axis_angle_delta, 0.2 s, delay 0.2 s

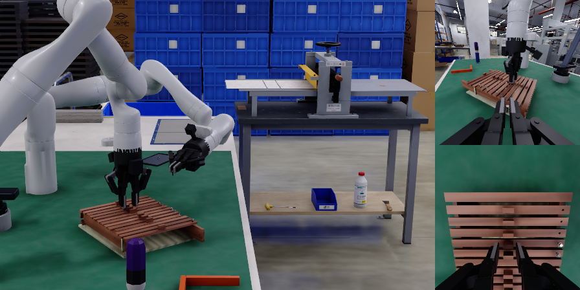R 378 -6 87, -1 1 -100, 82 57 0, 28. L 500 172 126, -46 -87 -17, -89 45 5, 6. Camera 585 -1731 669, 2 97 -24, 100 -2 0

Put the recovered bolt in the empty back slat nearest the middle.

right position: 0.6 -4.7 5.9; rotation: 0.54 0.34 -0.77 9.5
left position: -1.6 -3.1 -1.5; gripper: 0.5
